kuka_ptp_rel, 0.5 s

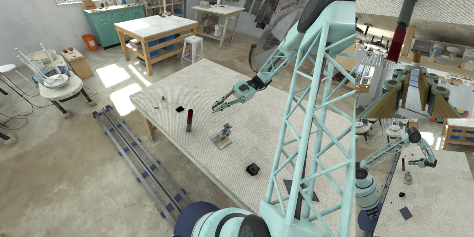R joints 11 56 95 40 94 12, 657 104 256, -57 76 -32, -77 -63 -13, 16. Torso joints 155. Base. Head 12 50. Camera 55 226 820, 63 13 -77, 21 -98 0

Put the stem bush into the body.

PTP_REL {A1 9.25, A2 3.75, A3 5.28, A4 1.71, A5 4.13, A6 2.14}
GRIP(9.3)
